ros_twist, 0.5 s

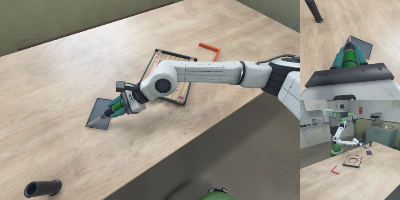R 758 159 116, 30 73 -61, 95 -18 25, 31. Base. Head -31 59. Camera 500 160 558, 44 -27 -86, -52 -85 0

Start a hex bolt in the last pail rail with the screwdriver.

twist: {linear: {x: -0.005, y: -0.017, z: -0.040}, angular: {x: 0.05, y: -0.45, z: 0.29}}
gripper: {position: 0.000}
cmd_vel: {linear: {x: 0.000, y: 0.000}, angular: {z: 0.000}}
head: {pan: 0.00, tilt: 0.00}
